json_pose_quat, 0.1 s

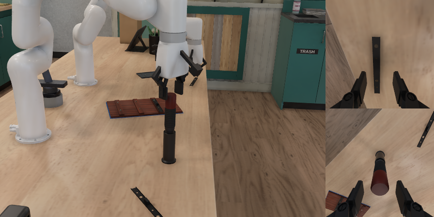R 567 -442 245, 0 1 -100, -64 -77 -1, 60. L 628 405 68, 0 -1 -100, -99 17 -1, 50. Camera 629 -1479 593, -8 93 -37, 100 9 2
{"right": {"position": [0.567, -0.442, 0.245], "rotation": [0.004, -0.940, 0.340, 0.000], "gripper": 0.060}, "left": {"position": [0.628, 0.405, 0.068], "rotation": [0.000, 0.644, -0.765, 0.004], "gripper": 0.050}}

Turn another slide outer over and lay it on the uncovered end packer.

{"right": {"position": [0.566, -0.444, 0.280], "rotation": [0.004, -0.940, 0.340, 0.003]}, "left": {"position": [0.628, 0.405, 0.069]}}
